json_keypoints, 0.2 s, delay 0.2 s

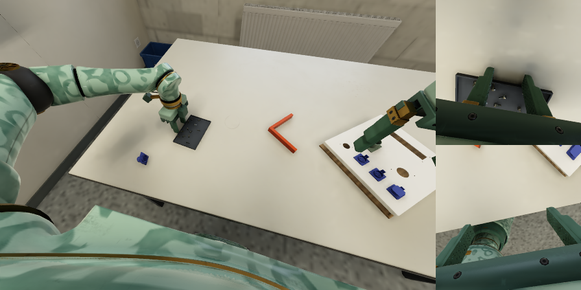R 370 -241 287, 0 0 -100, 0 -100 0, 110. L 520 271 14, 1 1 -100, 99 -13 1, 44. Base. Head 15 58. Camera 170 18 511, 51 14 -85, 26 -97 0
{"right": {"points": [369.9, -240.2, 406.9, 369.8, -175.6, 286.7, 370.0, -305.6, 287.1]}, "left": {"points": [519.2, 269.8, 133.5, 551.5, 266.7, 13.7, 488.5, 275.1, 13.4]}, "base": [0.0, 0.0, 0.000], "head": [0.260, 1.013]}

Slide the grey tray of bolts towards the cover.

{"right": {"points": [369.8, -240.8, 406.8, 369.9, -176.0, 286.7, 370.1, -306.0, 286.9]}, "left": {"points": [520.0, 268.5, 147.4, 551.3, 263.8, 27.3, 488.4, 272.8, 27.4]}, "base": [0.0, 0.1, 0.000]}
